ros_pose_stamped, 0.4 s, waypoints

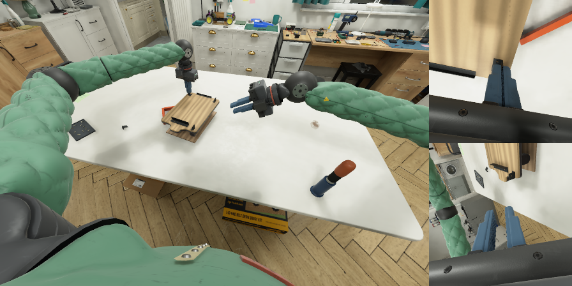R 605 59 243, 0 86 -50, -1 -50 -86, 15. L 879 354 109, 0 0 -100, 19 98 0, 1. Camera 139 20 589, 63 16 -76, 24 -97 0
right_pose: {position: {x: 0.6046, y: 0.0590, z: 0.2428}, orientation: {x: -0.867, y: 0.005, z: 0.002, w: 0.498}}
right_gripper: {position: 0.0147}
left_pose: {position: {x: 0.8794, y: 0.3544, z: 0.1086}, orientation: {x: 0.095, y: 0.995, z: 0.002, w: 0.002}}
left_gripper: {position: 0.0009}

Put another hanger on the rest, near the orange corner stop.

right_pose: {position: {x: 0.6047, y: 0.0589, z: 0.2427}, orientation: {x: -0.867, y: 0.005, z: 0.002, w: 0.498}}
left_pose: {position: {x: 0.8797, y: 0.3541, z: 0.1076}, orientation: {x: 0.095, y: 0.995, z: 0.003, w: 0.006}}
left_gripper: {position: 0.0159}
